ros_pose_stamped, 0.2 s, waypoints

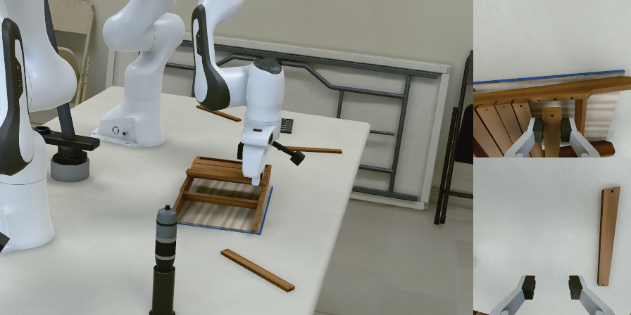R 114 -686 92, 1 14 -99, 12 -98 -14, 40. L 505 -14 88, 0 2 -100, 2 -100 -2, 20. Camera 829 -1692 751, -21 92 -34, 97 25 8
right_pose: {position: {x: 0.1140, y: -0.6856, z: 0.0920}, orientation: {x: -0.996, y: -0.057, z: -0.011, w: 0.071}}
right_gripper: {position: 0.0404}
left_pose: {position: {x: 0.5052, y: -0.0143, z: 0.0880}, orientation: {x: -1.000, y: -0.008, z: 0.000, w: 0.008}}
left_gripper: {position: 0.0195}

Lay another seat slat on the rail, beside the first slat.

right_pose: {position: {x: 0.0823, y: -0.7007, z: 0.0731}, orientation: {x: -0.994, y: -0.110, z: -0.005, w: 0.019}}
left_pose: {position: {x: 0.5051, y: -0.0145, z: 0.0880}, orientation: {x: -1.000, y: -0.007, z: 0.000, w: 0.008}}
left_gripper: {position: 0.0000}
